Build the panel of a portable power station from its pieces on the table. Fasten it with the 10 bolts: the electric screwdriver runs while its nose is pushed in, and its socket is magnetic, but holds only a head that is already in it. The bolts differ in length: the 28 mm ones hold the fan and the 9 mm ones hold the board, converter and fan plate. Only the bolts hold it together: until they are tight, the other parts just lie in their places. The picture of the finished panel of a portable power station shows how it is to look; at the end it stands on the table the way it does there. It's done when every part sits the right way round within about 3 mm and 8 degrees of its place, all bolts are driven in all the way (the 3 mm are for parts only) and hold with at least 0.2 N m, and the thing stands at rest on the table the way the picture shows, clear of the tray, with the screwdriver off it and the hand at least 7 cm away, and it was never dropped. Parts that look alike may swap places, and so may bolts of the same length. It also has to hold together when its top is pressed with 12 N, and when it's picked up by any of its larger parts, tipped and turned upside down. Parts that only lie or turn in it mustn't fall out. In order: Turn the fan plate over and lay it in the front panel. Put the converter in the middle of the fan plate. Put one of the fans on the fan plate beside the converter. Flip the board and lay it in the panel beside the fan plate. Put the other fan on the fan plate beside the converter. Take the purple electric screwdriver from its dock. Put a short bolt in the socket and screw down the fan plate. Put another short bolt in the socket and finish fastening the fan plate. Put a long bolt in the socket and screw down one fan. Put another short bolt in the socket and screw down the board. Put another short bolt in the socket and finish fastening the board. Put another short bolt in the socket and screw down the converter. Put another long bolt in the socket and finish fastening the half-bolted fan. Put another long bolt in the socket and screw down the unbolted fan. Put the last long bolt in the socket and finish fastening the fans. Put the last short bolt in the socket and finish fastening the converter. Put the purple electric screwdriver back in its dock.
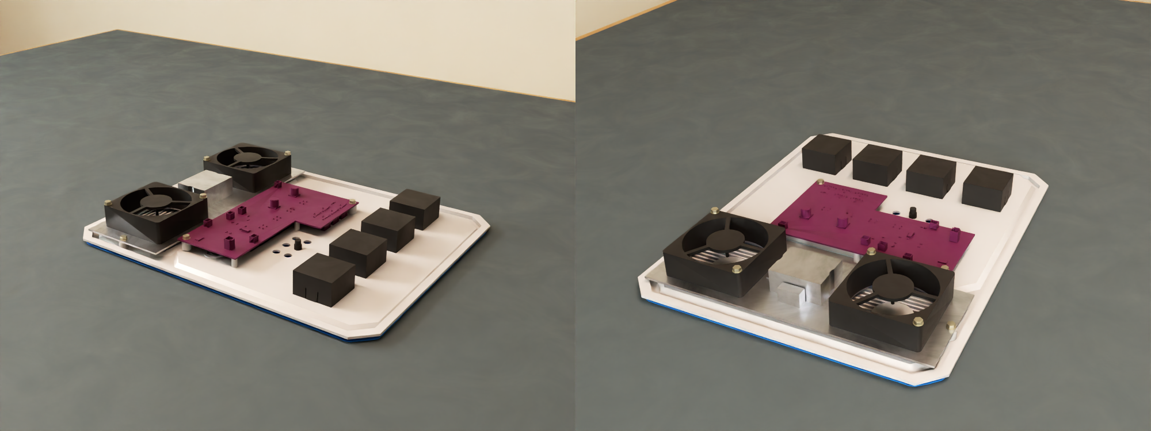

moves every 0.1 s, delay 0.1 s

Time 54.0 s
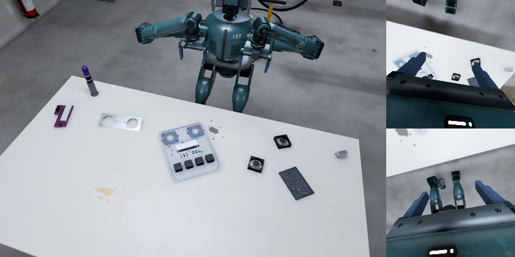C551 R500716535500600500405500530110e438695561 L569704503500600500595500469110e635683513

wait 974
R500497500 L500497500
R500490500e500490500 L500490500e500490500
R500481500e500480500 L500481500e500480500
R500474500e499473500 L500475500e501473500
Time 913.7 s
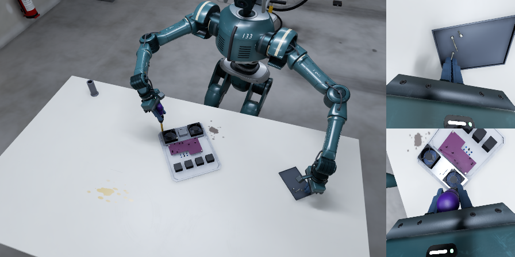C551 R463744464539591488470500405032e445698546 L628783385500600501504500600002e649698453

hold
hold
hold
hold
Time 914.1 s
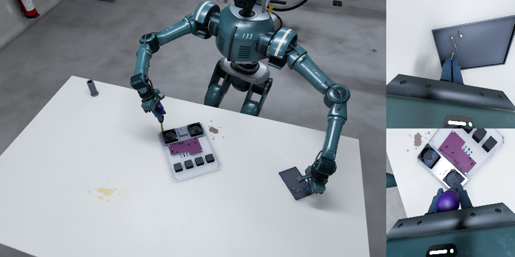C551 R463744464539591488470500405032e445698546 L628783385500600500504500600002e649698453

hold
hold
hold
hold
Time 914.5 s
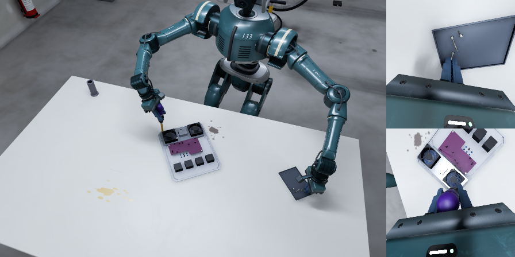C551 R463744464539591488470500405032e445698546 L628783385500600500504500600002e649698453

hold
hold
R500502504
hold
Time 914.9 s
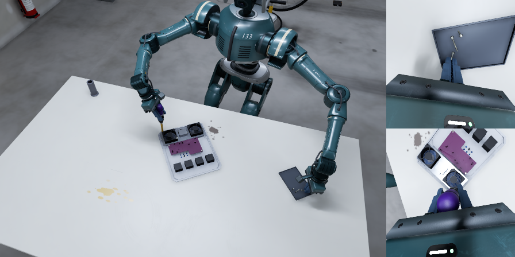C551 R463745464539591488470500405032e445698546 L628783385500600500504500600002e649698453

hold
R499502504
hold
hold
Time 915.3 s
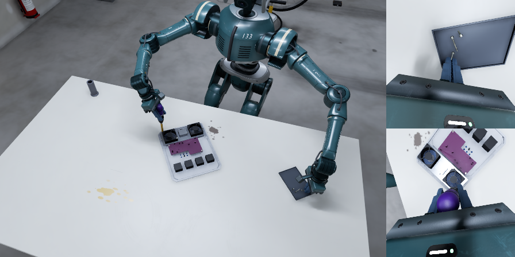C551 R463745464539591488470500405032e445698546 L628783385500600500504500600002e649698453

R500502504
hold
hold
hold
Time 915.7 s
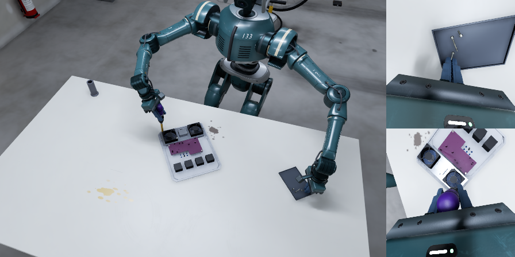C551 R463745464539591488470500405032e445698546 L628783385500600500504500600002e649698453

hold
R500502504
hold
hold
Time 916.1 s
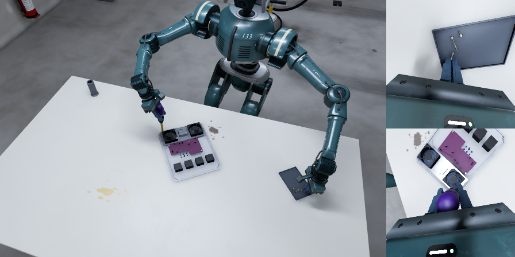C551 R463745464539591488470500405032e445698546 L628783385500600500504500600002e649698453

hold
R500502504
hold
R499502504
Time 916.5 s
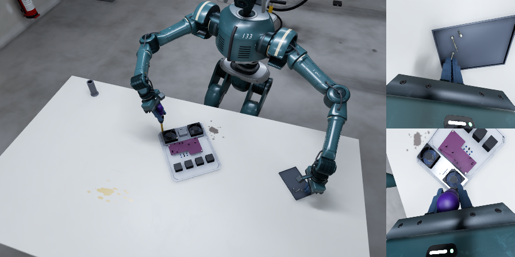C551 R463745464539591488470500405032e445698546 L628783385500600500504500600002e649698453

hold
hold
R500502504
hold
